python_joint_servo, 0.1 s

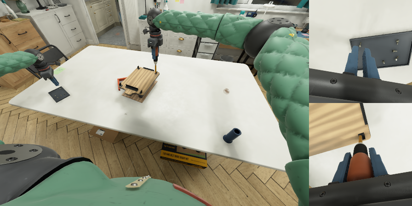R joints 97 4 -95 71 -83 89 -9, 854 197 228, -1 -2 -100, 97 -26 0, 34. L joints 35 89 -47 82 91 -77 -54, 594 892 56, -1 0 -100, -73 -69 0, 11. Torso joints 606. Camera 138 27 601, 63 15 -76, 24 -97 0
right.servo_j([1.693, 0.077, -1.663, 1.240, -1.442, 1.548, -0.154])
right.gripper.move(0.034)
left.servo_j([0.602, 1.562, -0.828, 1.428, 1.595, -1.341, -0.951])
left.gripper.move(0.011)
torso.move(0.606)

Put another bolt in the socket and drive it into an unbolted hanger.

right.servo_j([1.699, 0.074, -1.659, 1.236, -1.438, 1.554, -0.156])
right.gripper.move(0.000)
